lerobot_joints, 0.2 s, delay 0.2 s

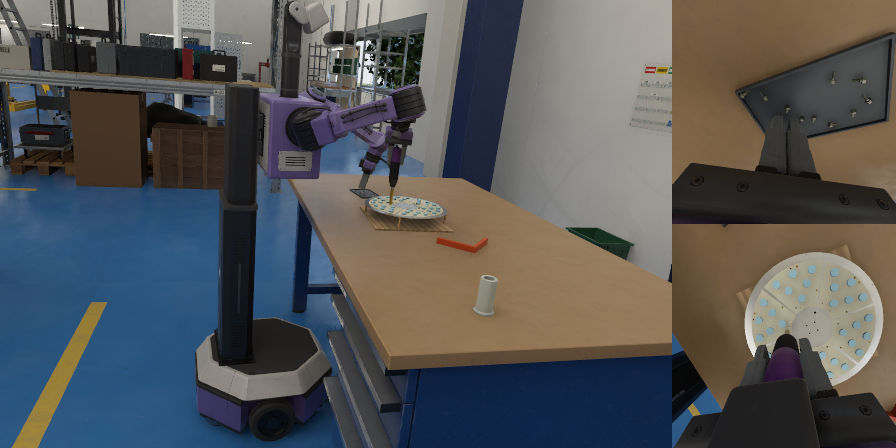R joints 116 33 76 109 -47 -82 26, 454 -19 221, 9 24 -97, 94 -35 0, 36. L joints 109 53 46 90 -51 -92 -153, 484 374 31, -22 13 -97, -49 -87 0, 6. Torso joints 687. Base. Camera -311 -1701 523, 30 91 -29, 95 -29 8
{"right_j1.pos": 115.5, "right_j2.pos": 32.7, "right_j3.pos": 76.0, "right_j4.pos": 108.6, "right_j5.pos": -47.0, "right_j6.pos": -81.6, "right_j7.pos": 25.9, "right_grip.pos": 38, "left_j1.pos": 108.6, "left_j2.pos": 53.5, "left_j3.pos": 46.2, "left_j4.pos": 90.0, "left_j5.pos": -50.6, "left_j6.pos": -91.8, "left_j7.pos": -152.8, "left_grip.pos": 6, "t1.pos": 687.3, "forward.pos": 0.0, "left.pos": 0.0, "turn_left.pos": 0.0}

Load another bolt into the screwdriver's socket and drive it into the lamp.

{"right_j1.pos": 121.9, "right_j2.pos": 27.9, "right_j3.pos": 79.4, "right_j4.pos": 104.0, "right_j5.pos": -37.3, "right_j6.pos": -87.5, "right_j7.pos": 28.9, "right_grip.pos": 0, "left_j1.pos": 107.0, "left_j2.pos": 52.9, "left_j3.pos": 46.4, "left_j4.pos": 88.8, "left_j5.pos": -50.9, "left_j6.pos": -90.5, "left_j7.pos": -154.3, "left_grip.pos": 9, "t1.pos": 684.9, "forward.pos": -0.1, "left.pos": 0.0, "turn_left.pos": 0.0}
